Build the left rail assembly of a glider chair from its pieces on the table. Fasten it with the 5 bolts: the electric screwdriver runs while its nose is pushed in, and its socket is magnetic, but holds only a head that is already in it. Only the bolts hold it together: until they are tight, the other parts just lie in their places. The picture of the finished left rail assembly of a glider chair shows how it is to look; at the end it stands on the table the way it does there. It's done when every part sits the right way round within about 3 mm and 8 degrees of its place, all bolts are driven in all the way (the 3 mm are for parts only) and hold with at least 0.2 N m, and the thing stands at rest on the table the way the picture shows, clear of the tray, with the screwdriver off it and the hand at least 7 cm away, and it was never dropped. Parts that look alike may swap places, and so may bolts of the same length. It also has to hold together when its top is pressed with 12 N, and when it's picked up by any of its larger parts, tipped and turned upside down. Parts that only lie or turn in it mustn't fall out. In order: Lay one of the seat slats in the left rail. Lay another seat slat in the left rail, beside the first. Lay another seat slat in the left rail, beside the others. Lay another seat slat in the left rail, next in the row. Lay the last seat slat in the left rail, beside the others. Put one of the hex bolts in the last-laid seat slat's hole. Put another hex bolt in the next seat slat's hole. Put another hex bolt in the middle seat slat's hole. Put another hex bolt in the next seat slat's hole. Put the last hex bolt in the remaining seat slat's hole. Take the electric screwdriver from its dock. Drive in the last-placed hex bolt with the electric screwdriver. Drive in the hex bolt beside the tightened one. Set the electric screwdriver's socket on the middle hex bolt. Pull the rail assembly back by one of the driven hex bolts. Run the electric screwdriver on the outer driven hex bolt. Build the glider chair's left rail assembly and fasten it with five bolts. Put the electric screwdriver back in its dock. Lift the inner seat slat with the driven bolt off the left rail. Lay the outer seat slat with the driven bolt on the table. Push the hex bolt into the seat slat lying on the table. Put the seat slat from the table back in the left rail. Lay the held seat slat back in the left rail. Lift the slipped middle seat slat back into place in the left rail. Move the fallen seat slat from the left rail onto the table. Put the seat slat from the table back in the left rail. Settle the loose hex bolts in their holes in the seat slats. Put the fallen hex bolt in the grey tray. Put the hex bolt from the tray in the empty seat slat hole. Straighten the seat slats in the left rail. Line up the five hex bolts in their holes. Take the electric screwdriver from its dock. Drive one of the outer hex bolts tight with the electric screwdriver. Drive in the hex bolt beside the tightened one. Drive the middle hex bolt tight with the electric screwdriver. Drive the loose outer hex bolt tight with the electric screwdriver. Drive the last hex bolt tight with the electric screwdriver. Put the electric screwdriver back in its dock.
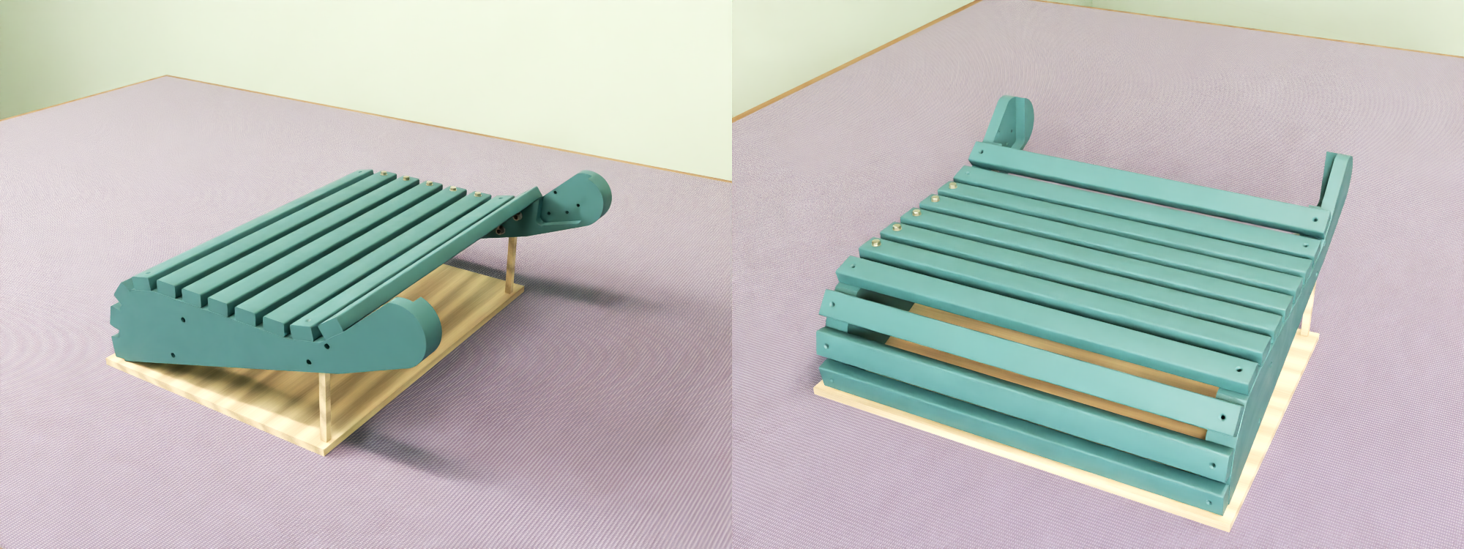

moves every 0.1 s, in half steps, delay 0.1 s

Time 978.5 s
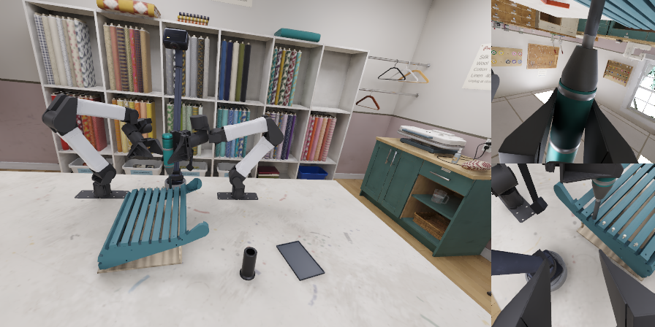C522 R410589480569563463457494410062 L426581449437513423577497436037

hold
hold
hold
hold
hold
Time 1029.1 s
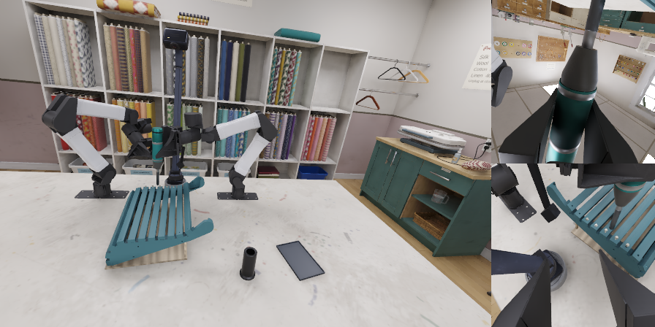C522 R410589480569562463457493410062 L416575448433505426574499432037

hold
hold
hold
hold
hold
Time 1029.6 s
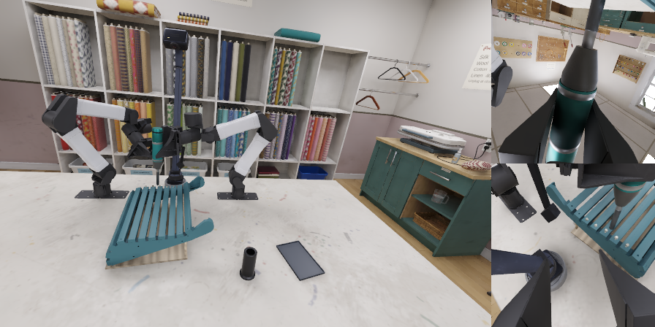C522 R410589480569562463457493410062 L416575448433505426574499432037

hold
hold
hold
hold
hold
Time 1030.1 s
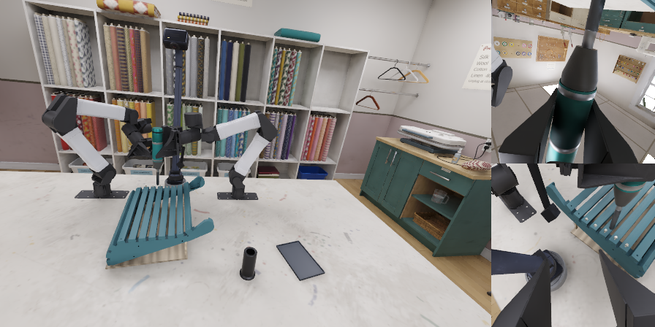C522 R410589480569562463457493410062 L416575448433505426574499432037

hold
hold
hold
hold
hold
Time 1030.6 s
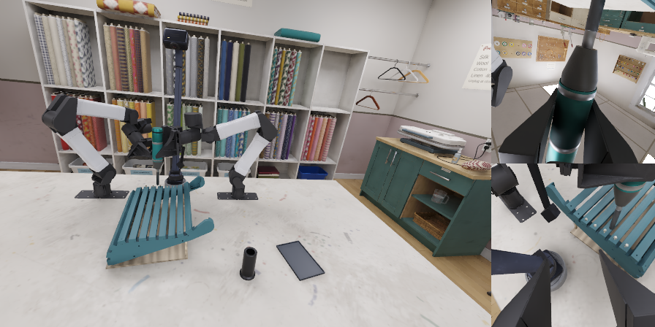C522 R410589480569562463457493410062 L416575448433505426574499432037

hold
hold
hold
hold
hold
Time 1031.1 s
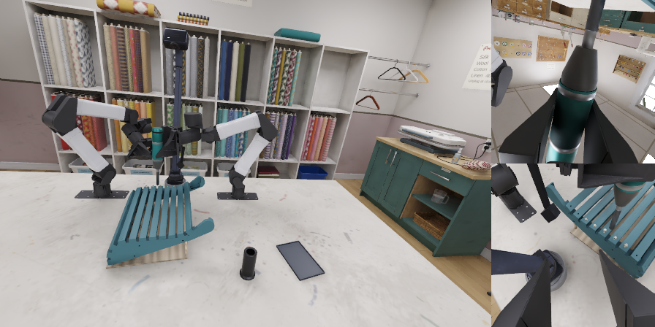C522 R410589480569562463457493410062 L416575448433505426574499432037

L494422498497498532500
L500422500499498533500
L504422501501498534500
L508422502502498534500
L510422503504498535500
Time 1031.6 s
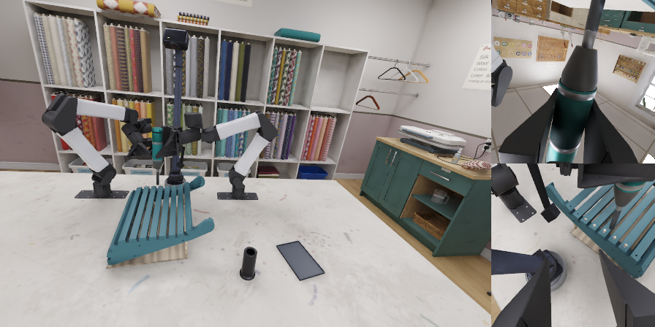C522 R410589480569562463457493410062 L416575448432505426574499432037

hold
L510420501
L506420500
L504420499
hold
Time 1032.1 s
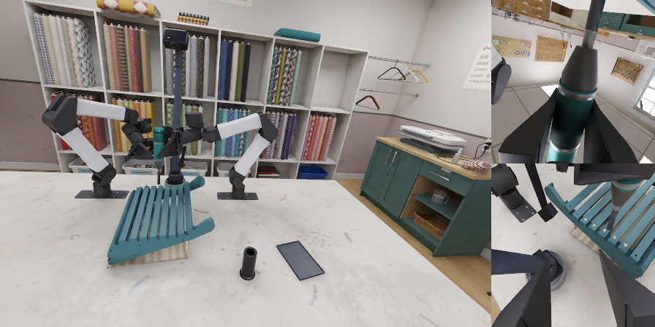C522 R410589480569562463457493410062 L417575449433506426574502433037

L502418499
hold
hold
hold
hold
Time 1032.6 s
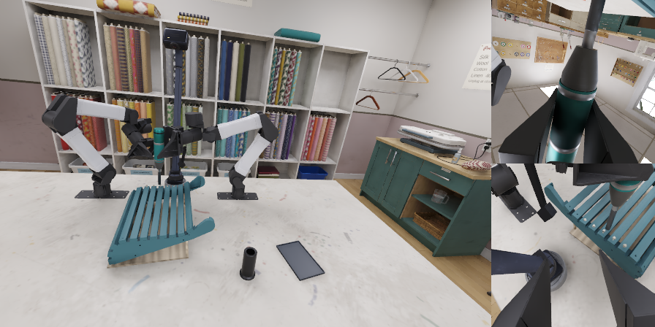C522 R410589480569562463457493410062 L417576449433507426574502433037

hold
hold
hold
hold
hold
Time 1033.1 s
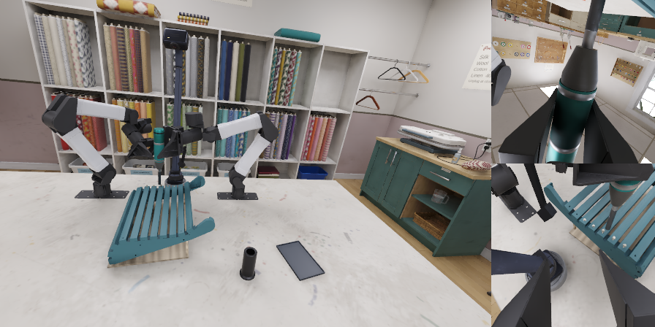C522 R410589480569562463457493410062 L417576449433507426574502433037

hold
hold
hold
hold
hold
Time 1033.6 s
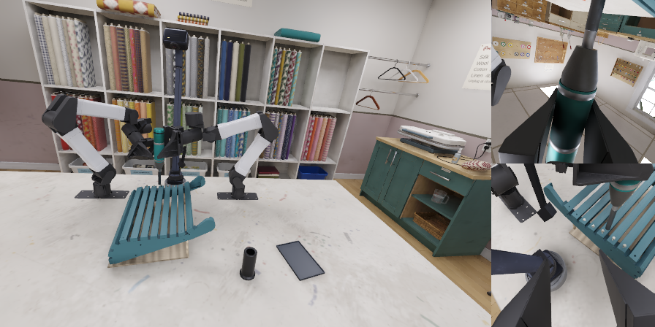C522 R410589480569562463457493410062 L417576449433507426574502433037

hold
hold
hold
hold
hold
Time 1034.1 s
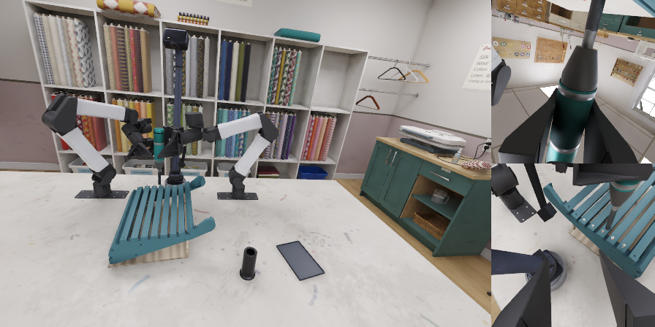C522 R410589480569562463457493410062 L417576449433507426574502433037

hold
hold
hold
hold
hold
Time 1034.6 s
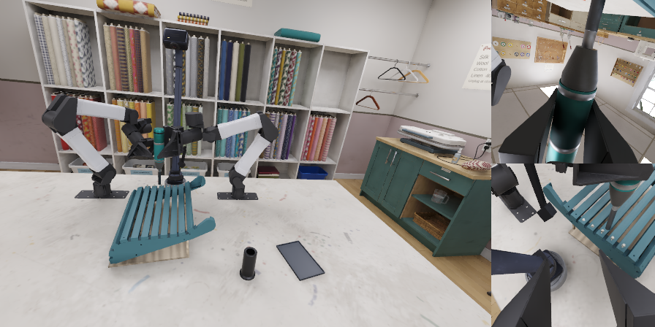C522 R410589480569562463457493410062 L417576449433507426574502433037

hold
hold
hold
hold
hold
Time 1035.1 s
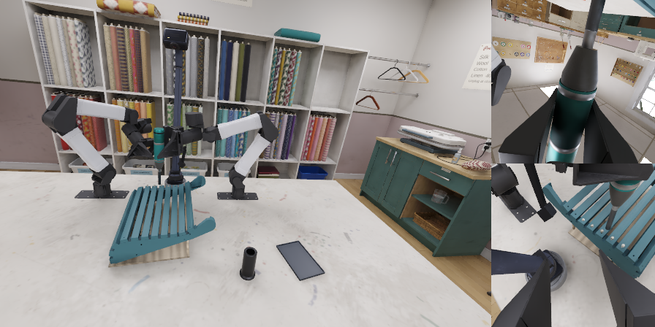C522 R410589480569562463457493410062 L417576449433507426574502433037

hold
hold
hold
hold
hold
